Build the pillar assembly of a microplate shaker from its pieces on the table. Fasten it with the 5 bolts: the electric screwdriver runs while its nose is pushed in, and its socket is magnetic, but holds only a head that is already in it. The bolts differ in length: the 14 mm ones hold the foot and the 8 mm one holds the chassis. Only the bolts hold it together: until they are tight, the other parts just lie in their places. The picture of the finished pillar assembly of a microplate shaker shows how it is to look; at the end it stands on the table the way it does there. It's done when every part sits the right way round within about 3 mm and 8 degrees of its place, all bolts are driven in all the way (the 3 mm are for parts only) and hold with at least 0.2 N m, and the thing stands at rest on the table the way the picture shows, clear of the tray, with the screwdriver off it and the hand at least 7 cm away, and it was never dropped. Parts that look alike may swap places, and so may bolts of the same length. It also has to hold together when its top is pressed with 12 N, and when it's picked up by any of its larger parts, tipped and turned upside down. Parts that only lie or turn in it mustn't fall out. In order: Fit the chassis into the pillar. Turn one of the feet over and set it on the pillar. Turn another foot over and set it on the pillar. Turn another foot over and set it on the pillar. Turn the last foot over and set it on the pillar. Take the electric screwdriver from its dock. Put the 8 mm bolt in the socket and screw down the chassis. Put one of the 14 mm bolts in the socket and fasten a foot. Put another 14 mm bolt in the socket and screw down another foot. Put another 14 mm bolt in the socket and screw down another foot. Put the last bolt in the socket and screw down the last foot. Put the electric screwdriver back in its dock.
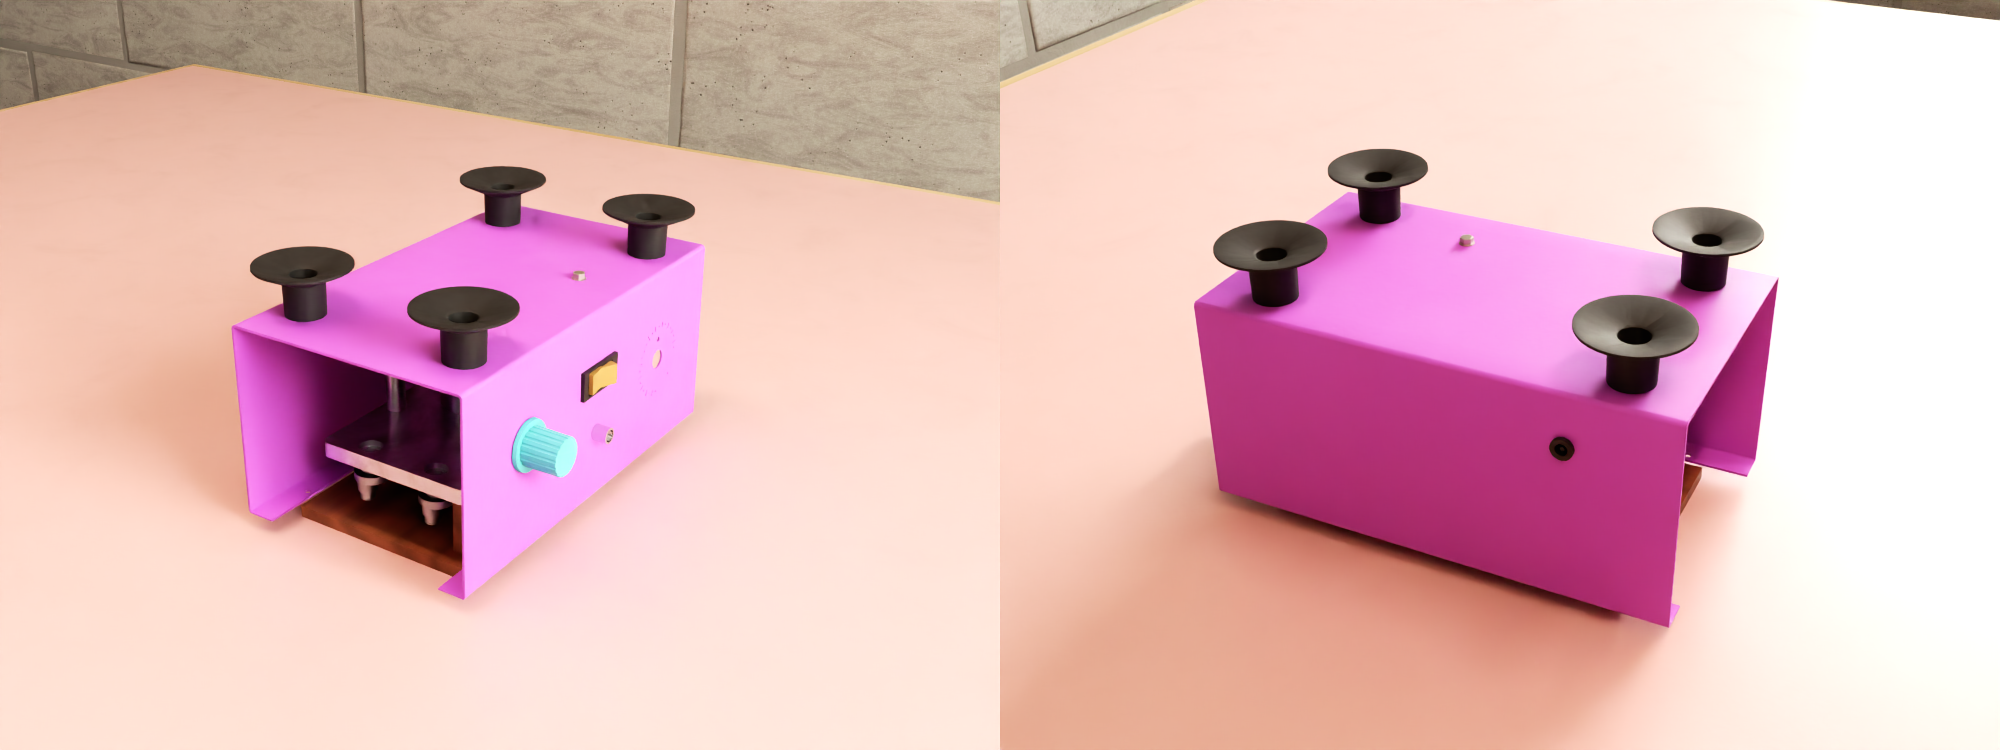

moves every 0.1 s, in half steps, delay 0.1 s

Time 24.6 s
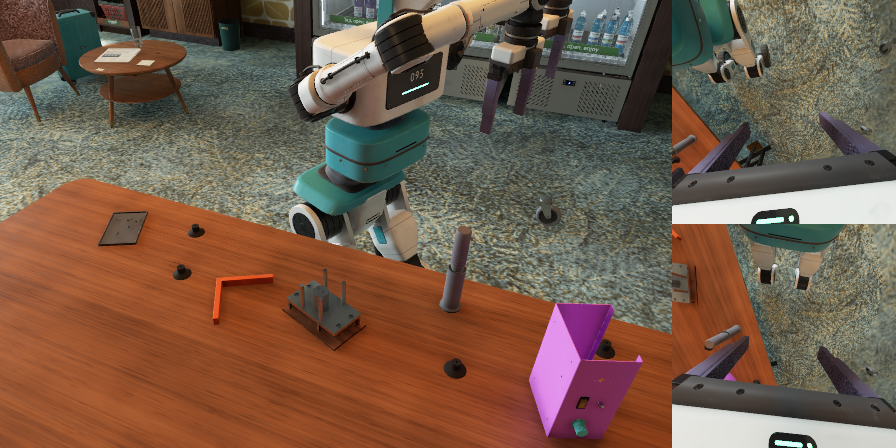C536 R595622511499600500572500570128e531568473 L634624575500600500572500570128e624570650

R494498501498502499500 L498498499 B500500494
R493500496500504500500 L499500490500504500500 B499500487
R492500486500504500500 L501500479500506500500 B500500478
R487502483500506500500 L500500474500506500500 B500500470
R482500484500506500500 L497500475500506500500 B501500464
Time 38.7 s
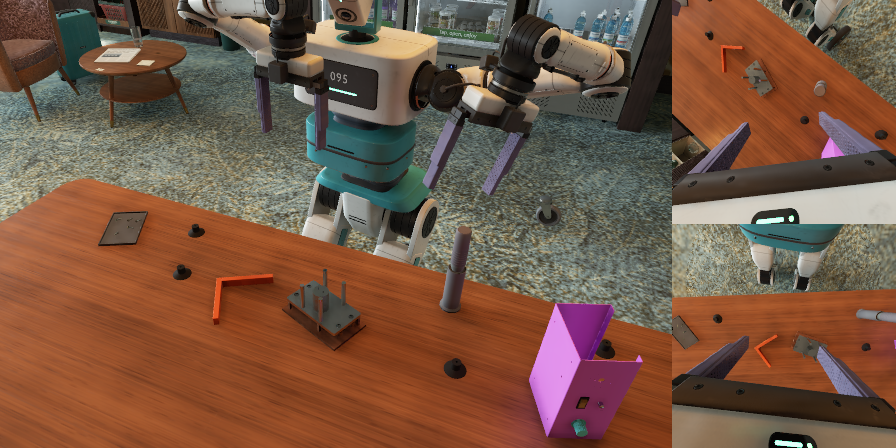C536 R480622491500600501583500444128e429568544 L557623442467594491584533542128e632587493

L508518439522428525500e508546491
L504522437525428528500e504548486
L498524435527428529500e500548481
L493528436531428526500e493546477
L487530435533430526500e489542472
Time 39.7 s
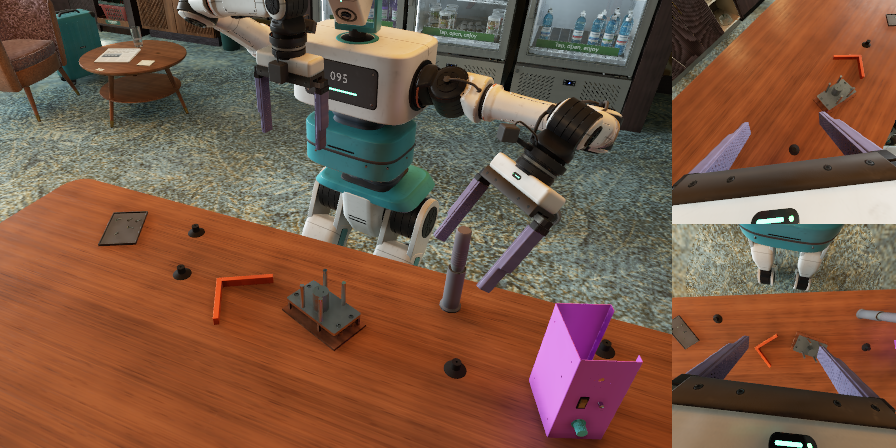C536 R480622491500600501583500444128e429568544 L551637407445580479462498593128e629611480

L458520438531438515500
L456506430533428516500e458490457
Re502498501 L456500430532428513500e456474458
L467506447526438507500e462474467
Re503508502 L480498450523438505500e461472471
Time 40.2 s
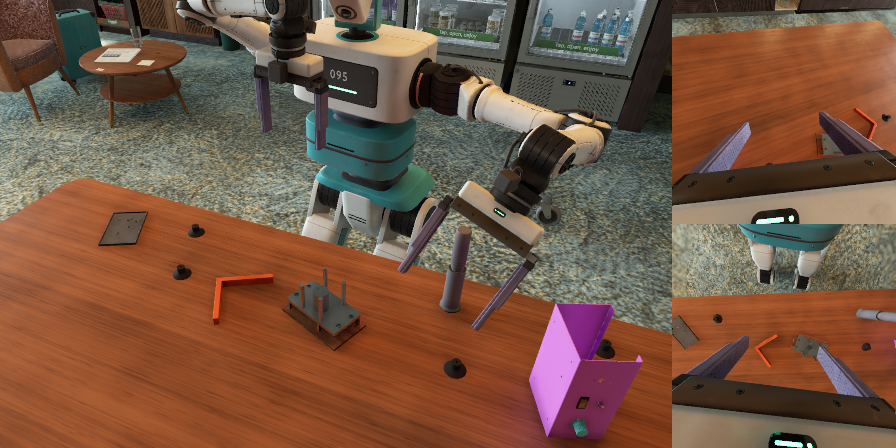C536 R480622491500600501583500444128e429567543 L541642392449581471422470555128e619611469

L483490452517440503500e465462476
Re502504501 L496488453511442502500e468466483
L504482455509444501500e471460486
L519482462508446498500e473460490
L535486477507446493500e477458495
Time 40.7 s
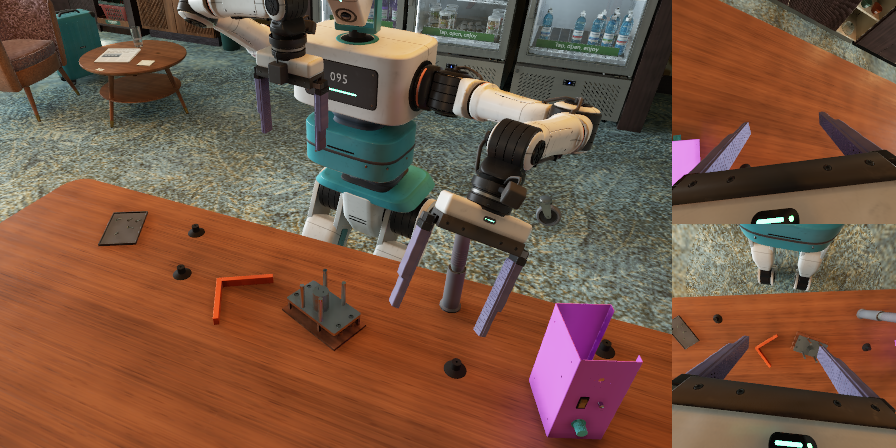C536 R480622490500600501583500444128e429568544 L539638378466585459407463501128e609602463

L556496493510446485500e484462499
L575500509511446479500e486464500
L584500520511448474500
L592498527510448473500e491470504
L589490527507450474500
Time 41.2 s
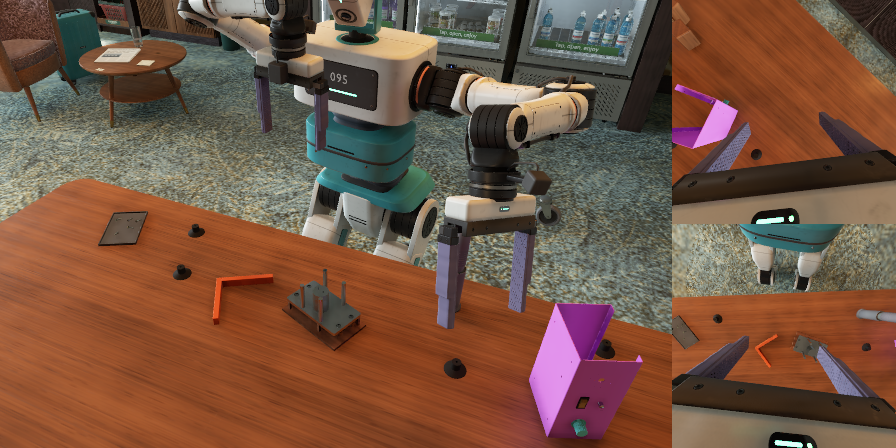C536 R480622491500600501583500444128e429568544 L558637379503591459414481452128e604592463

L585484530503454476500e493472507
L575480528502460478500
L564476526498464480500e494478506
L554478522497468482500
L545482519499476487500
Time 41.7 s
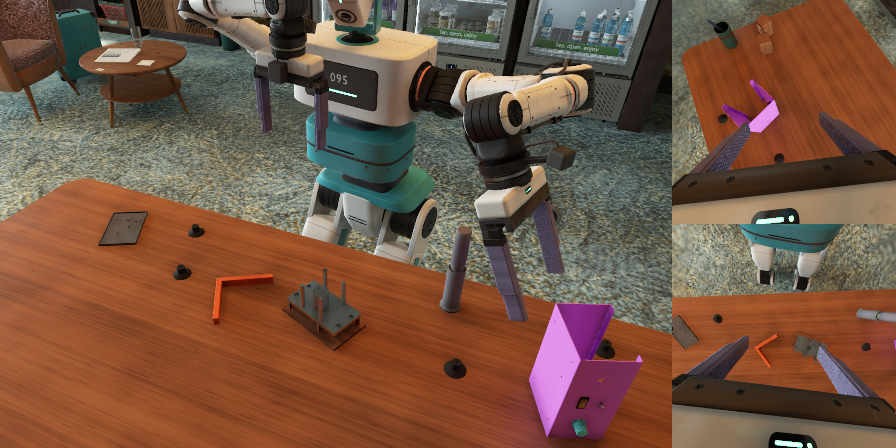C536 R480622490500600501583500444128e429568544 L578632387536588468438497422128e603585464

L532486513499482490500e498488503
L520490510500488493500
L508494505
L503500502499498497500
hold
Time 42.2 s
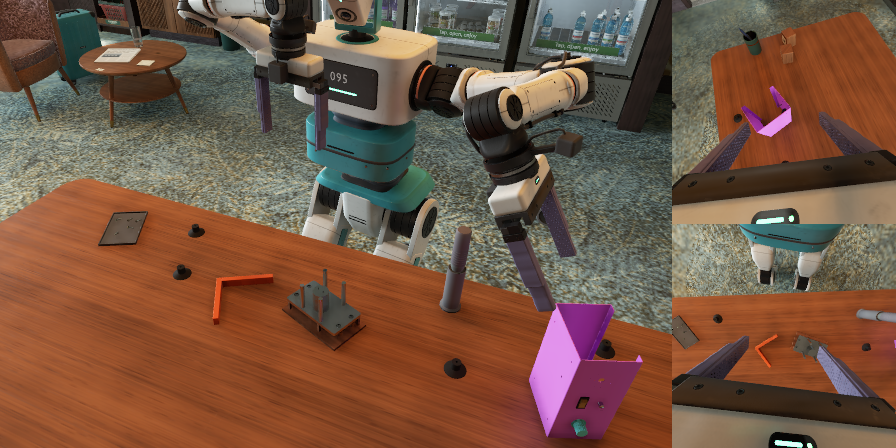C536 R480622491500600501583500444128e429568544 L585629390545585472447500415128e603583465

L500502500500500500500
hold
L500500500
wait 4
L498502499
L497514501501496498500
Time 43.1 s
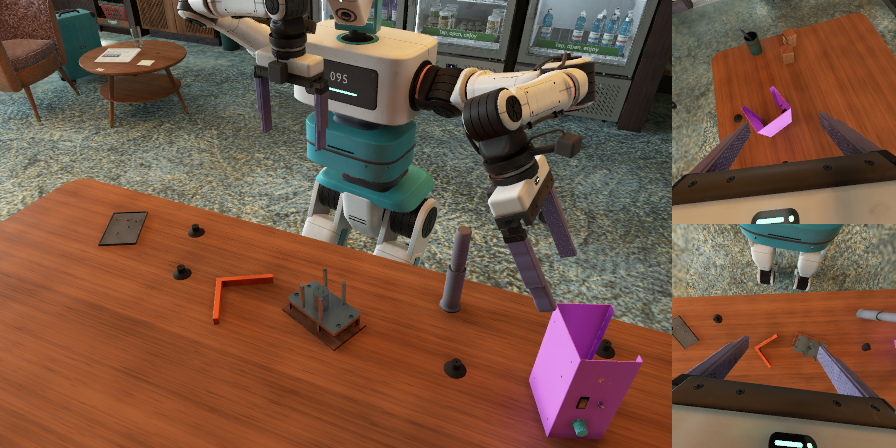C536 R480622491500600501583500444128e429568544 L585629390546584472448500415128e603583465

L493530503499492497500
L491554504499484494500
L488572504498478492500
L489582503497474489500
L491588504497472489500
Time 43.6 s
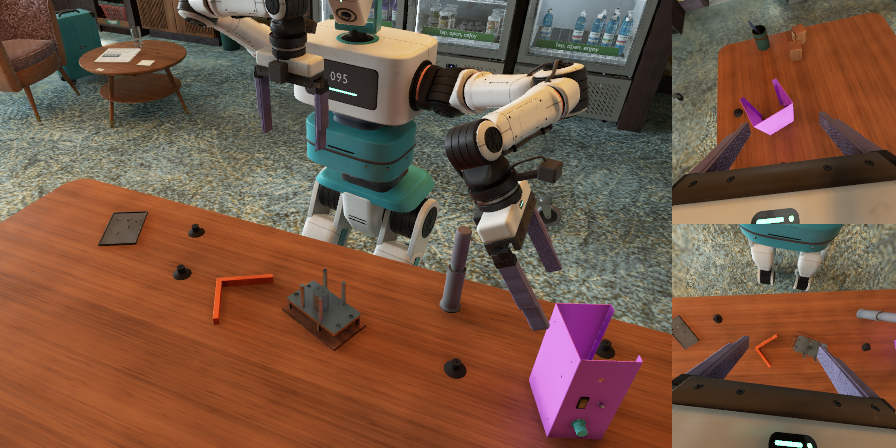C536 R480622491500600501583500444128e429568544 L583640391552582477458501409128e598585462

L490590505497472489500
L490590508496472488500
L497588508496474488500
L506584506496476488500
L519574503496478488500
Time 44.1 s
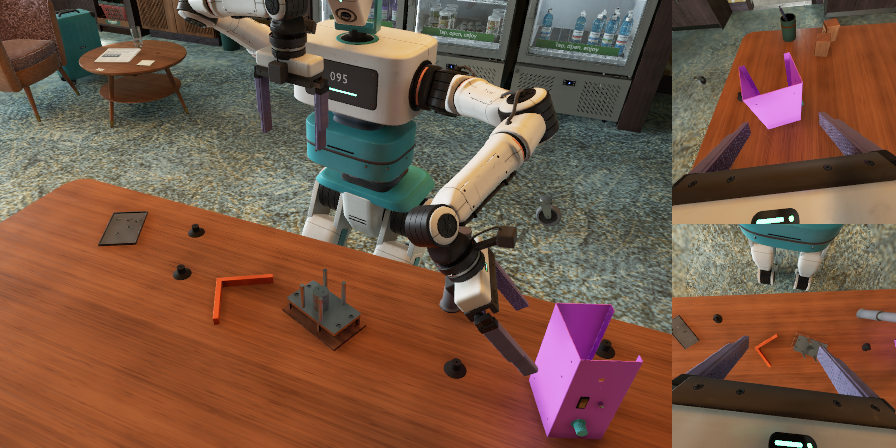C536 R480622491500600501583500444128e429568544 L581664392566575490483502401128e583595454

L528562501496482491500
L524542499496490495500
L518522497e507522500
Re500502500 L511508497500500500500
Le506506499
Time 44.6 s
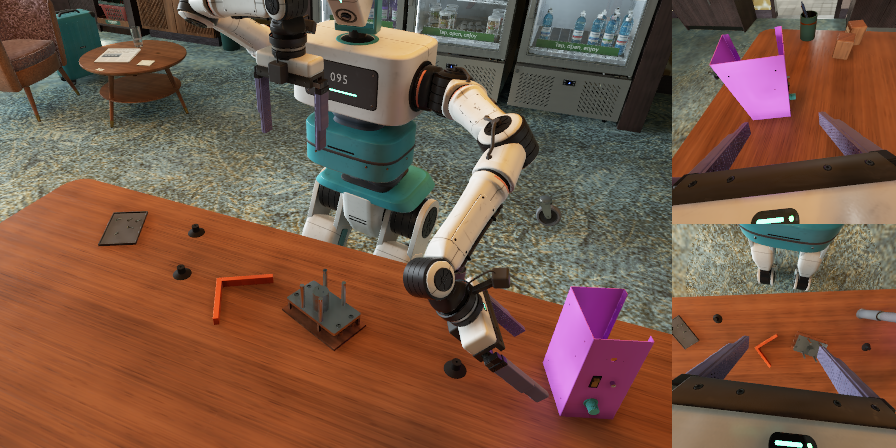C536 R480622490500600500583500444128e429569544 L586679392572569498497500400128e578605452

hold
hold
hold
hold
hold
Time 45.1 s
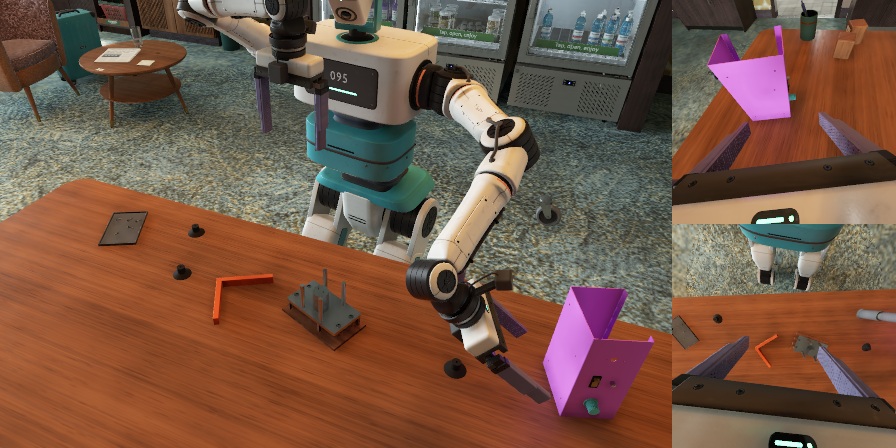C536 R480622491500600501583500444128e429568544 L587679392572569498497500400128e578606451

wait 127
L501500503
L508502510
L518502521500502500500
L533500535500504500500
L544500546500504500500
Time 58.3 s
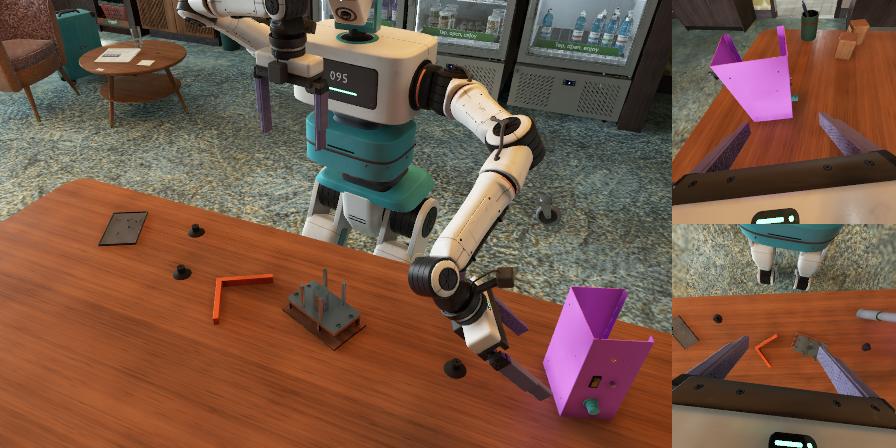C536 R480622490500600501583500444128e429567544 L588679394572569497496500400128e582605452

L540500542500504500500
L527500529500502500500e550506517
L514500516500500500500
hold
hold
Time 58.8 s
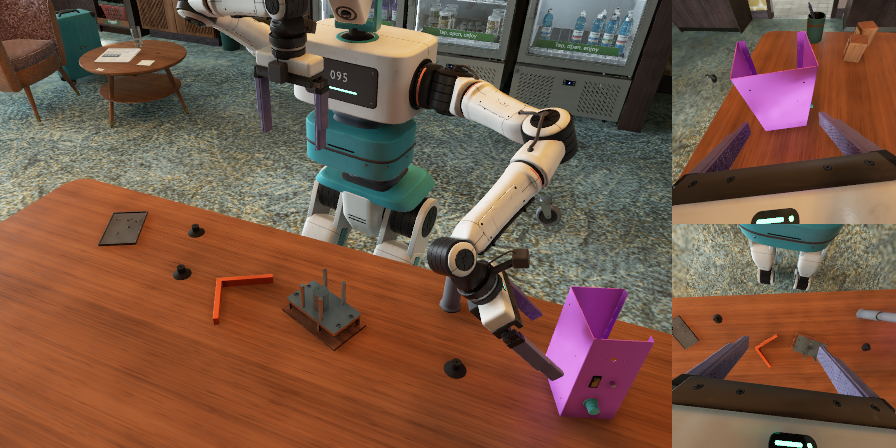C536 R480622491500600501583500444128e429567544 L597679403571570494493499400128e597604457

hold
hold
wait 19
L503500499
L506502499
L510506499
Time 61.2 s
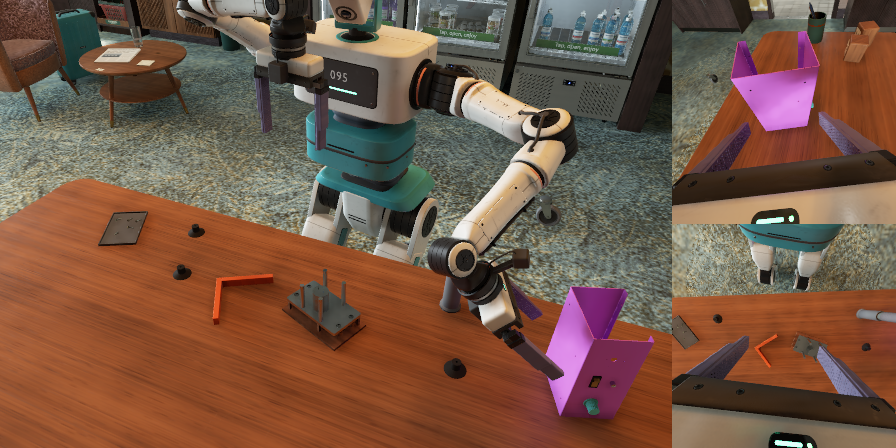C536 R480622491500600501583500444128e429567544 L597679403572570495493499400128e597604457

L515510498
L518512497
L518510497
L517510499499502502500
L515508498
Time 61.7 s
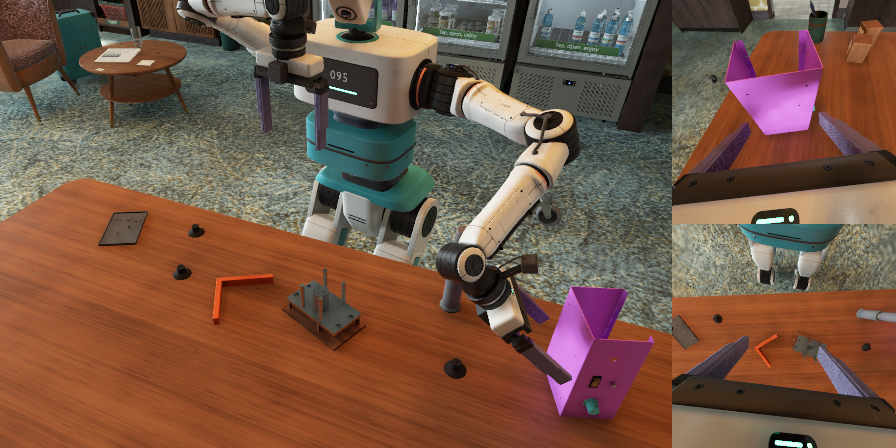C536 R480622491500600501583500444128e429567544 L601682403572570495493499400128e599605457

L515508498
L514510500
L514512500
L517510499
L517508499
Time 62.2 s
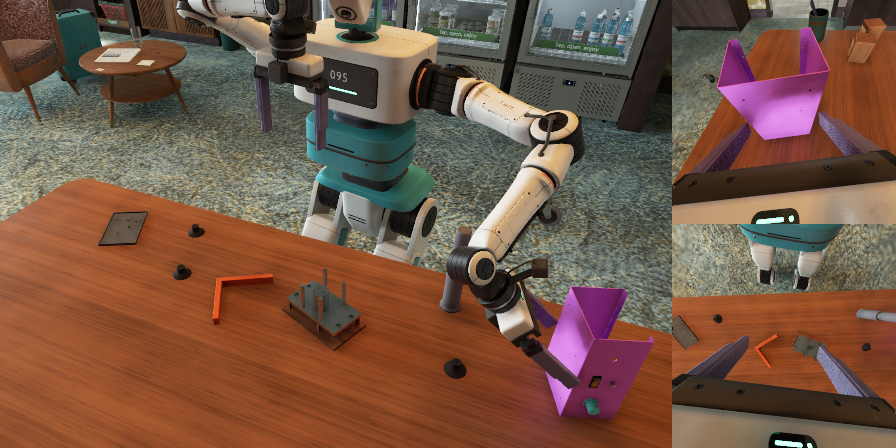C536 R480622491500600501583500444128e429567544 L605684403571570494492499400128e602606459

L514506500
L513506501
L512506500e510510504
L507504500
hold
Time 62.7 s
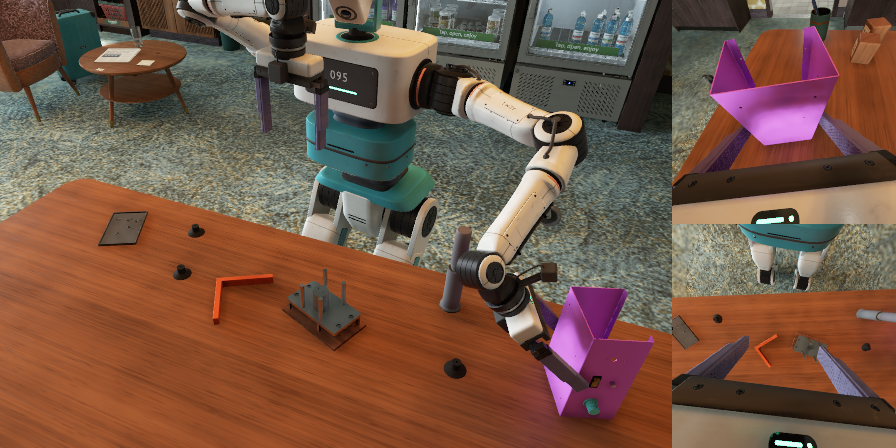C536 R480622491500600501583500444128e429567544 L609686403571570494492499400128e604608460

hold
L500498500500500500460
L500500500500500500460
L500500500500500500460
L500500500500500500490
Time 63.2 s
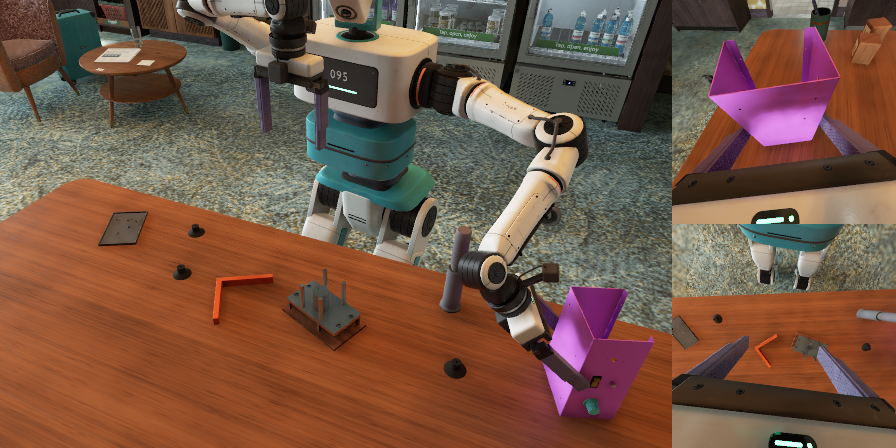C536 R480622491500600501583500444128e429567544 L610686403571570494492499400125e604608460

L500500500500500500490
L500500500500500500490
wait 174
R497502501500500500485 L500498500502500501500
R487512499 L498488499503502499500
R474524496500498500470 L496474500507508500500
R455538496500496500500 L491452499514518500500
R439550495500496500460 L485432502521528497500
R428562495500496500471 L479426508527536495500
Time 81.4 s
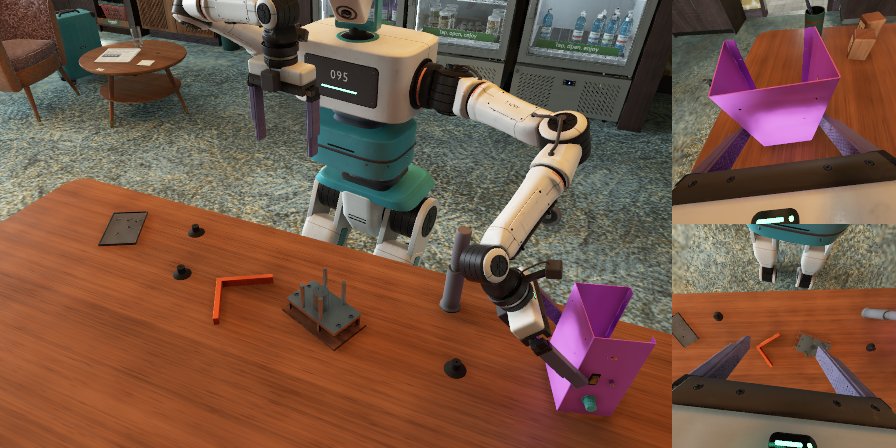C536 R475627490500600501584500446112e424570544 L609682402570571494485506401125e606606461

R425566495500494500478 L471430512529540495500
R421568498500494500500 L463440517530542493500
R421568498500496500485 L456446517530542493500
R421570498499496502500 L449450518530542493500
R425568495499494502489e468534525 L445456520530542493500
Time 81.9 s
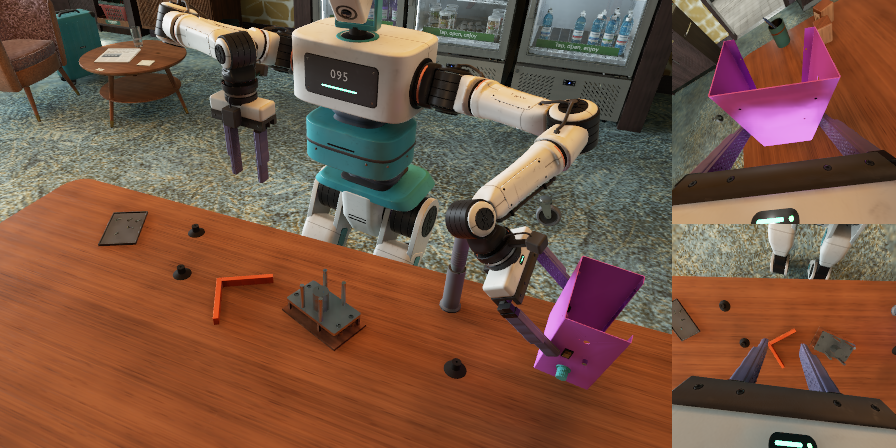C536 R454645488501600501586500449053e411582549 L600665406569572487451533419125e609601463

R425568495500494500500 L443462523530542493500
R425568495500496500500 L442466525530542493500e481476493
R428570498499496502500 L437472524530542493500
R428572498497494501500 L435476525529542492500
R428576498 L433476524528542489500
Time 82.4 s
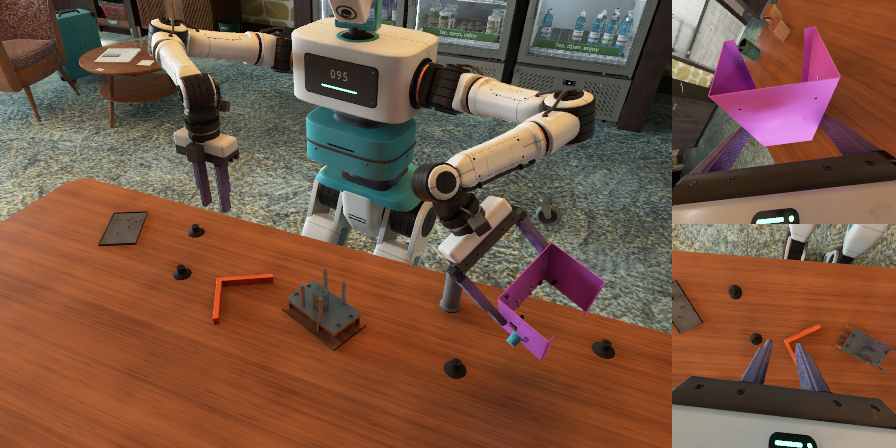C536 R434664487501600501589500454042e403592555 L584656412566573481427555459125e604596461

R429576496499496502500 L433474524528544489500
R431574497499494502500 L432478526528544489500e460474492
R437572498e491536506 L434482527528542489500
R446570499500496500500 L435484528528542489500
R459562498499496502500 L435486528528542489500e455468496
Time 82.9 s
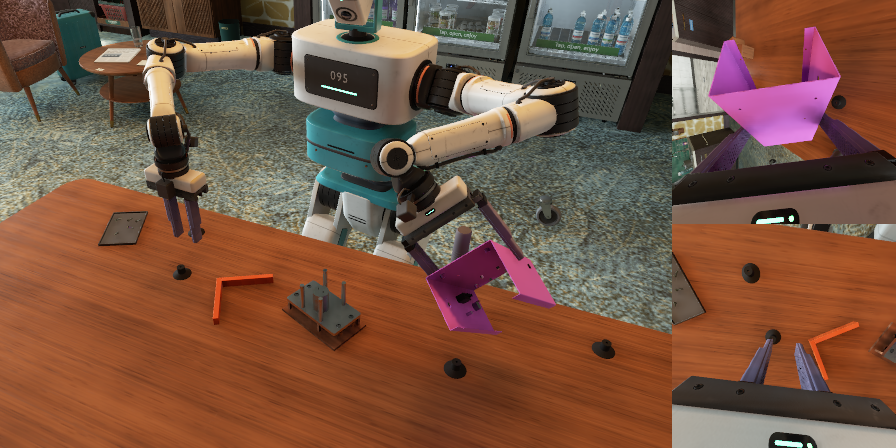C536 R415684486501600501591500458042e400604558 L566651418564573475426567508125e594590458

R475548498 L436490526527542486500e448466500
R487528499 L434486522526544485500e442460502
R494512499 L435488521526544488500e444462503
L436490523526542488500
R502500501500498500500 L436492526526542485500
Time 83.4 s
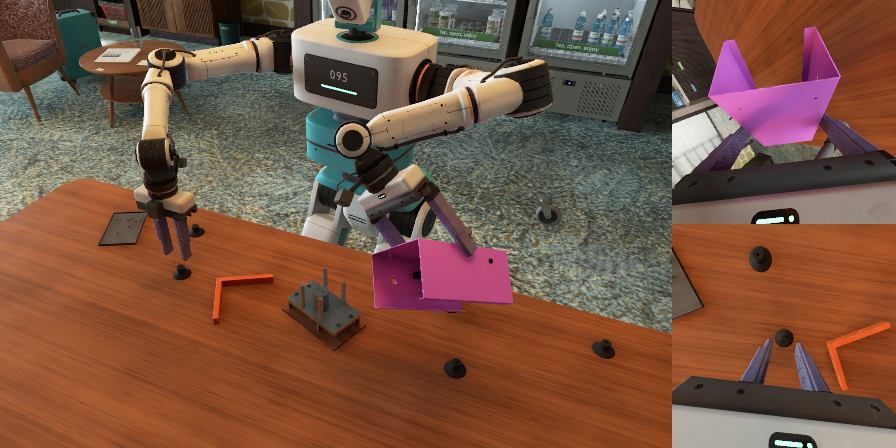C536 R409695485500600500591500460042e399609557 L548648425560573469448566554125e580581457

L434494530524544484500e439476507
L433496531524544484500e437470515
R500498500 L434496530525542483500
L434500530525542483500
L434504530525544483500e441494508
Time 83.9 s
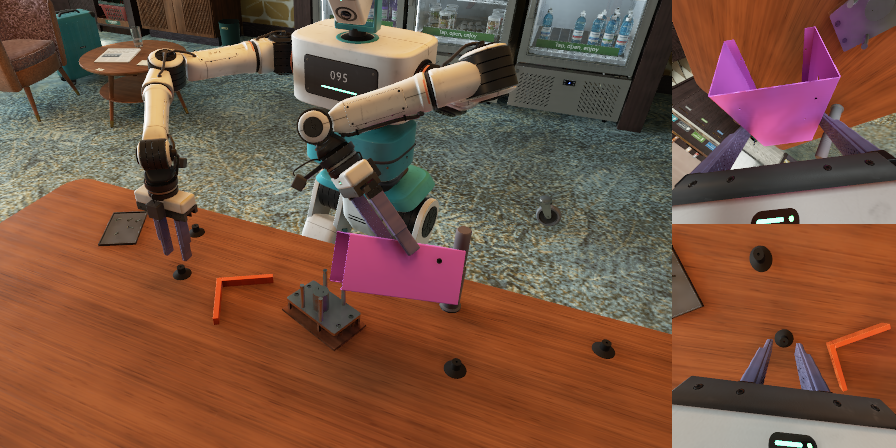C536 R409696485500600500592500460042e400610557 L530648433557573463486553584125e563576459

L435506528523544482500e436482519
L436504526523542482500
L436508526523542482500e442502518
L436514526523544479500
L437518524523544479500
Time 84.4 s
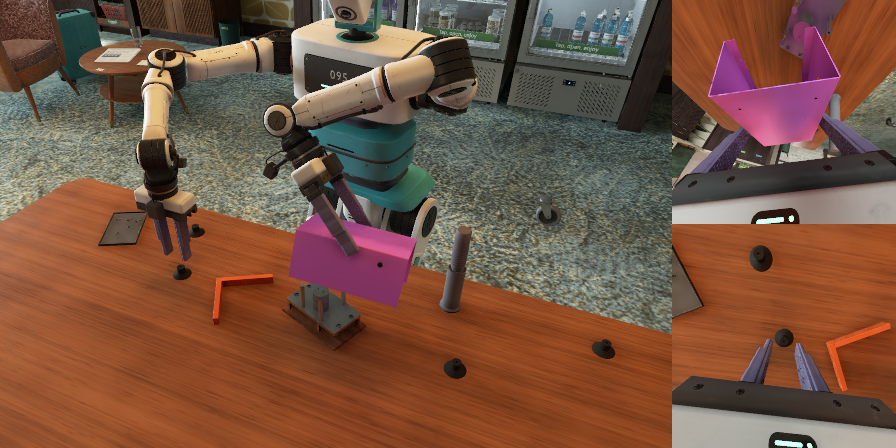C536 R409695485500600500592500460042e400609557 L512650440554573458531530590125e547575463

L438520523522542481500
L448526519519538481500
L462530516516534482500
L476524511512524489500
L487514509506512494500
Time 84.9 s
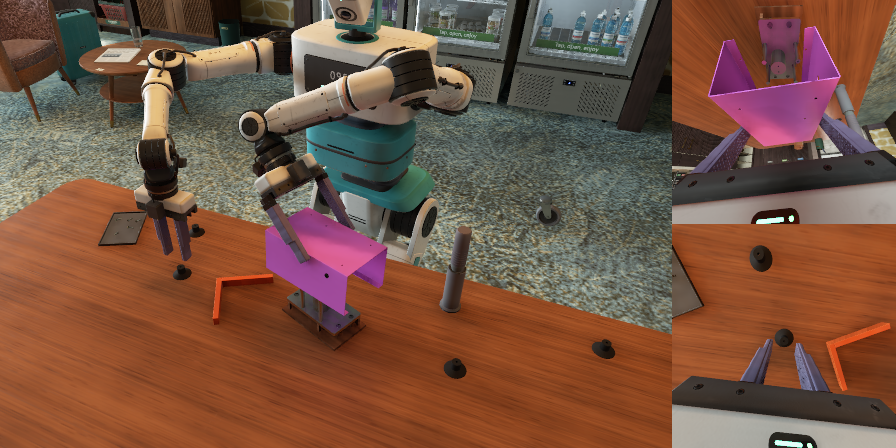C536 R409695485500600500592500460042e400610557 L498658446550572452566504575125e533581466

L495504504502504497500
hold
hold
hold
hold
hold
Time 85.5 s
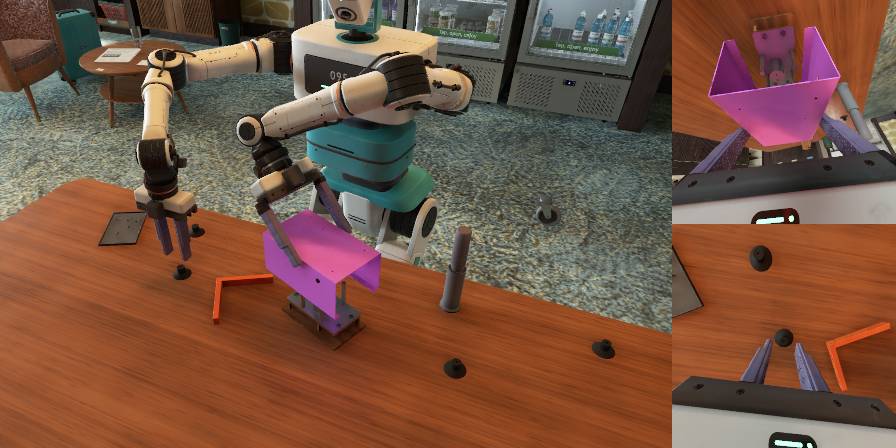C536 R409695485500600500592500460042e400610557 L496660447550572452570500571125e531582466

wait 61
L502498501
L503502502
L503516502
L502530504
L503544502
L503554499
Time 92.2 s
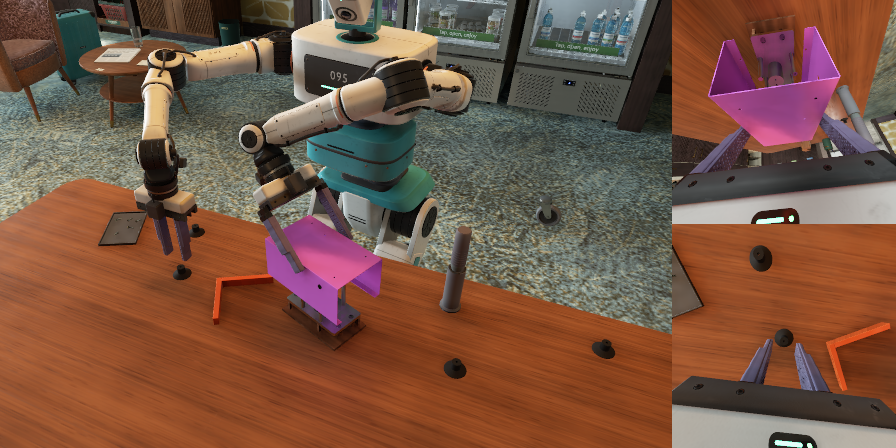C536 R409695485500600500592500460042e400610557 L497666447550572452570500571125e530584465

L500558500
L499556502
L499552502
L499548502
L502536501
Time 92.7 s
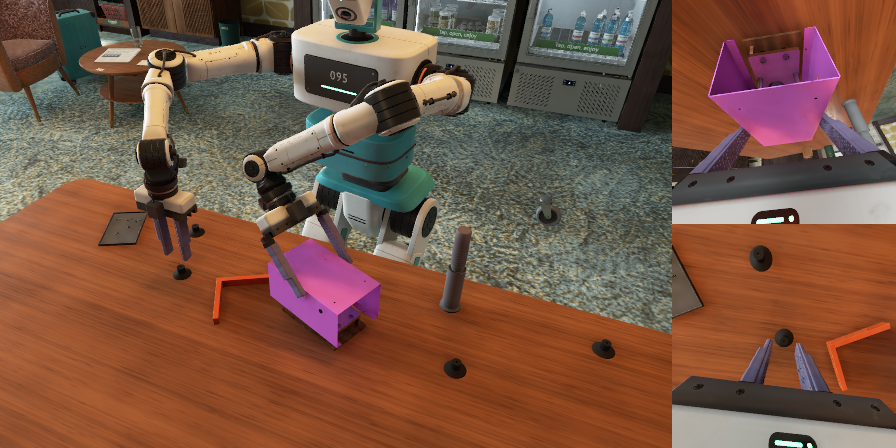C536 R409695485500600500592500460042e400610557 L497682447550572451570500571125e527594464

L501524503
L499512502e492504505
L499504502
L499498502
hold
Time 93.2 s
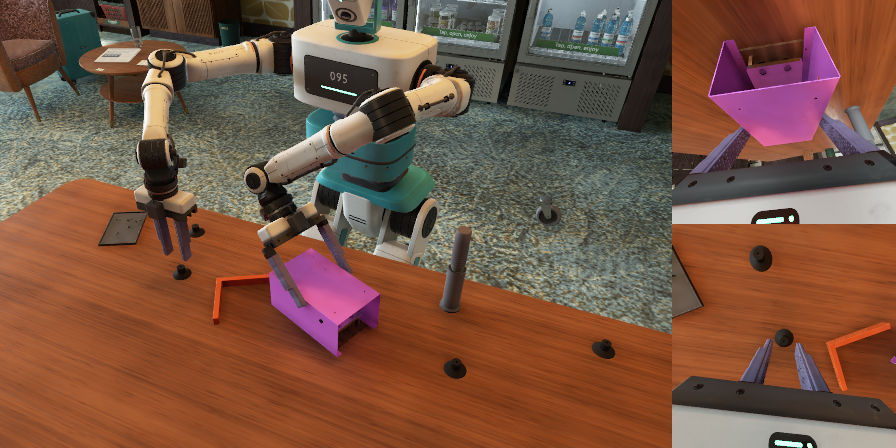C536 R409695485500600500592500460042e400610557 L497687447550572452570500571125e525597465

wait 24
L500498500
L500500500
L498500499
L498500499
hold
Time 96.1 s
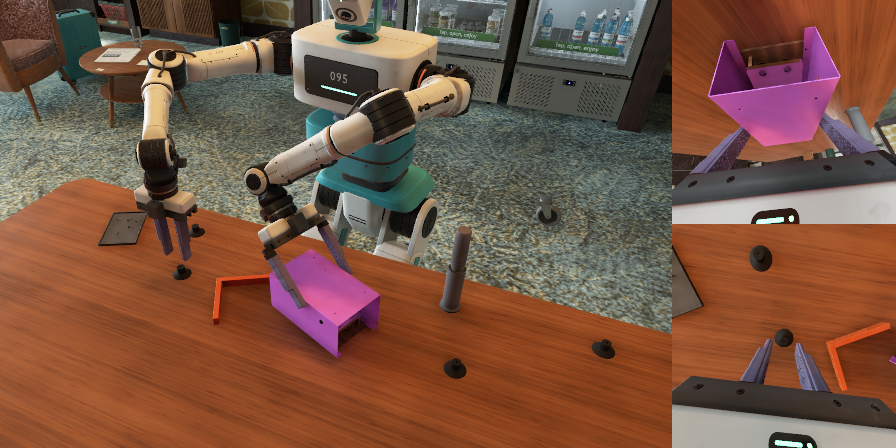C536 R409695485500600500592500460042e400610557 L497688447550572452570500571125e525598465

L499500502
L499502502
hold
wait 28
L499500502
L499496502
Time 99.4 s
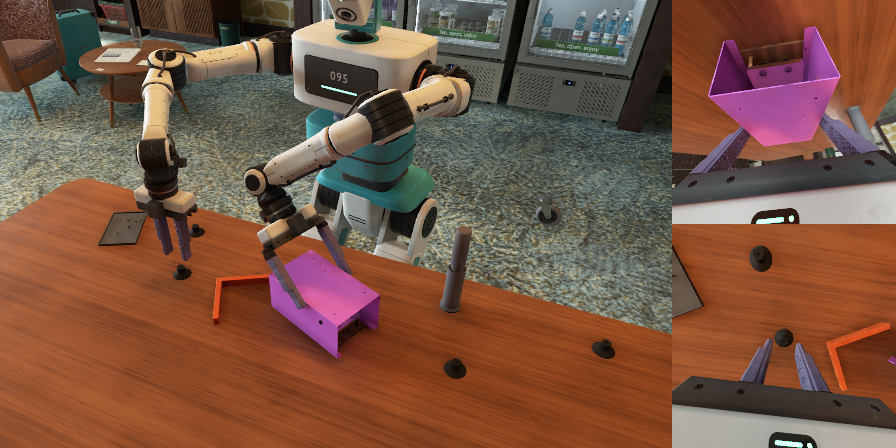C536 R409695485500600500592500460042e400610557 L497688447550571451570499571125e524598465

L499494502
L499494502
hold
L499492502
L499494502
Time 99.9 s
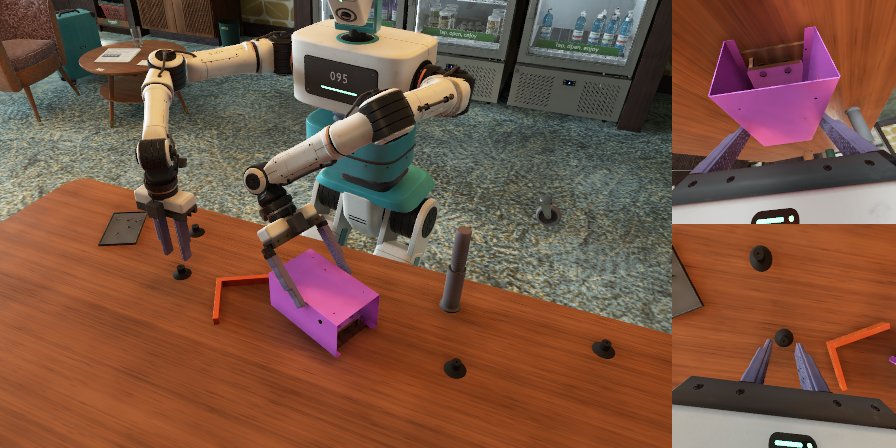C536 R409695485500600500592500460042e399610557 L497688447549572452570499571125e525598465

L499498502
L502502501
L502502501
hold
hold
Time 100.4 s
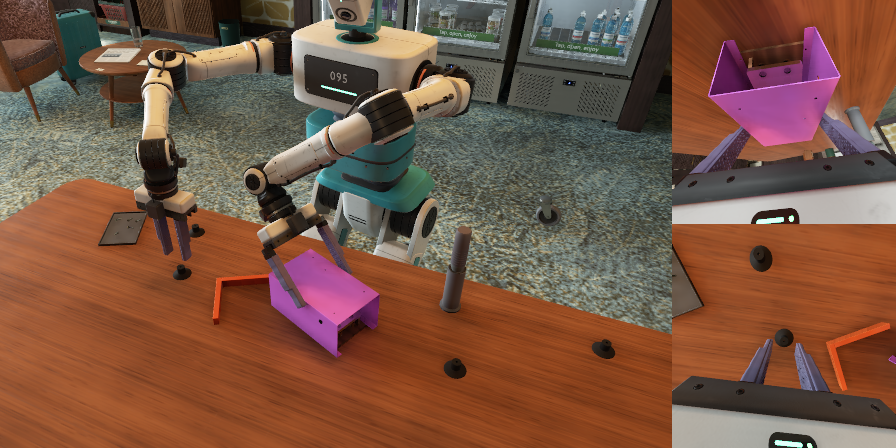C536 R409695485500600500592500460042e399610557 L497688447550572451570499571125e525598465

hold
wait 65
R500504500 L500504500502500501514
R500516500e502500497
R502532501 L500502500
R503546499 L499500502
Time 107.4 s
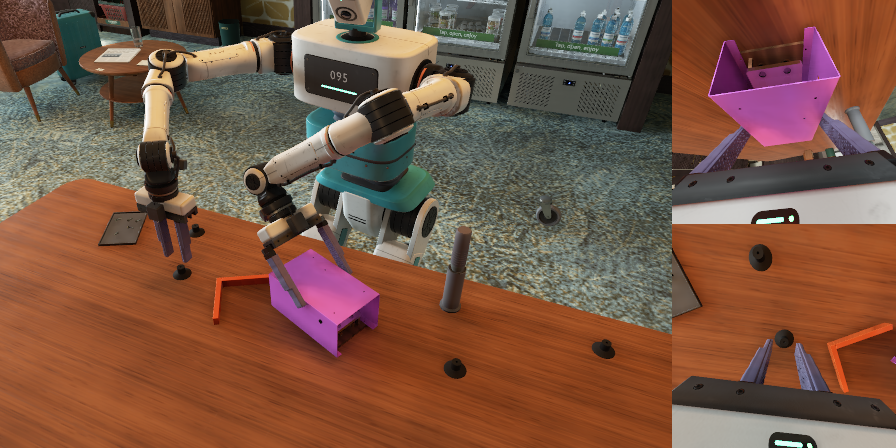C536 R409698485500600500592500460042e400610557 L497688447550572451570499571128e524598465

R502550501 L496492502
R500536500 L495484504
R498522499500500500471 L494482506
R500510500 L493482507
L493482507
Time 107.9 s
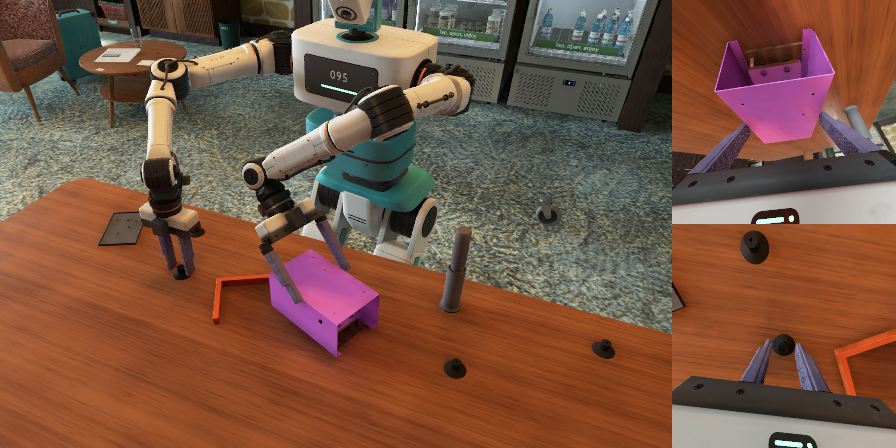C536 R409707485500600501592500460042e401615555 L496685448549572452570499571128e524597465

L494482506
L493480507
L490476508
L490472508
L492476509
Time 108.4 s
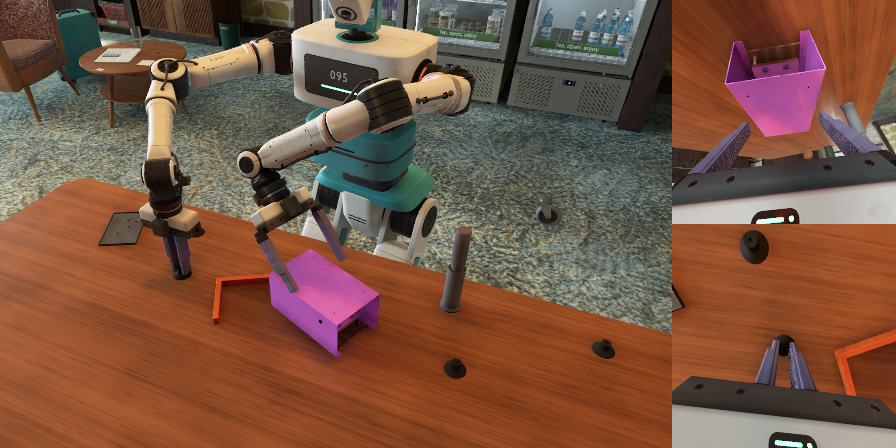C536 R409707485500600501592500460018e401615555 L493679450549572452570499571128e524594466

L493482507
L496490502
L500496500
hold
L500500500
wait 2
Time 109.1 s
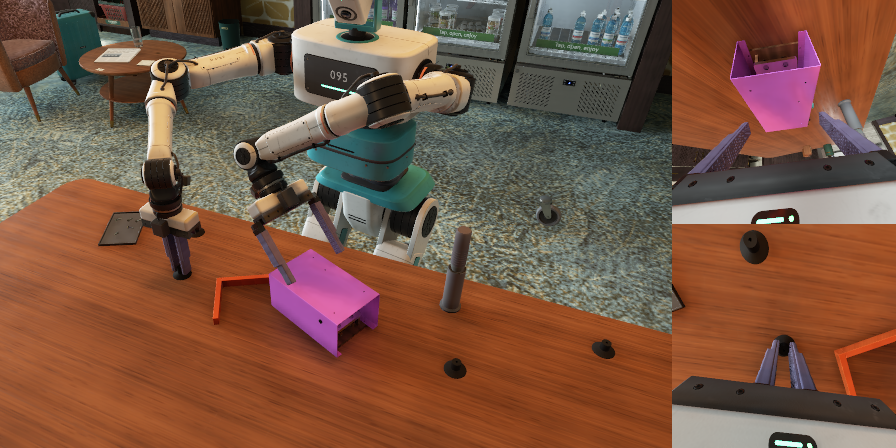C536 R409707485500600501592500460018e401615555 L492676452550572452570499571128e523592467

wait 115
L500500500500500500490
R501490498 L500498500503500507500
R504478498498500499500 L501494498508500517481
R519464496496500495500 L501488498516500531500
R536454492496498488500 L501484498523500543472
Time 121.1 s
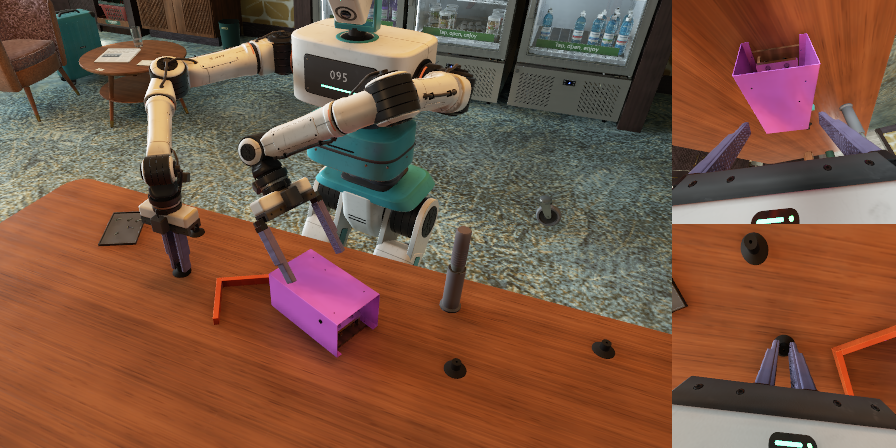C536 R410704485501600499592499460018e400614556 L492675451543578455570502571116e527590465

R555446485493498481500 L501480498530500550500
R573444475490496475500 L499478497533500553490
R586442472488496471500 L498476499533500553500
R592440470489496469500 L498472499534498552490
R592442473487498468500e500496500 L497470501536498551500
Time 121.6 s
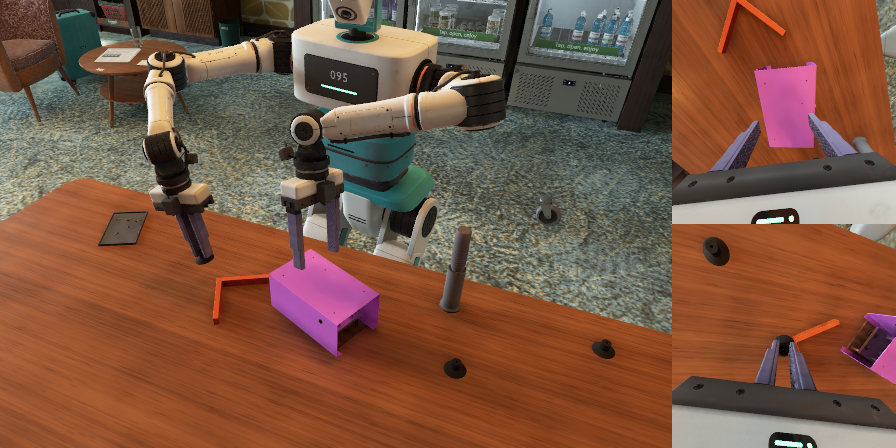C536 R428689479522597491590476464018e399611558 L492669451499598480566516573080e562587454

R593442476486498470500 L497468501538500552492
R590436476486498470500 L497464501538500552500
R589432475487498468500 L499464502539500551497
R587428474485500467500 L500460500540500549500
R585428478484502466500 L503458499541500547500
